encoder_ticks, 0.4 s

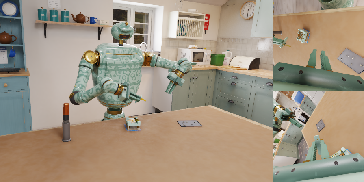R joints 39 27 -21 106 111 -86 20, 507 -73 198, 16 89 -42, 73 -39 -56, 14. L joints 83 50 -66 102 134 -100 71, 492 171 217, -7 -49 -87, 14 86 -49, 14. Torso joints 276. Base. Camera 1618 -724 549, -84 49 -23, 49 87 4
2487,2360,1805,3258,3310,1067,2279,14,2989,2619,1298,3205,3572,916,2852,14,276,0,0,2048

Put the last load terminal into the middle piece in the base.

2671,2404,1591,3270,3241,934,2787,0,3061,2695,1186,3298,3493,749,2970,14,277,0,0,2048
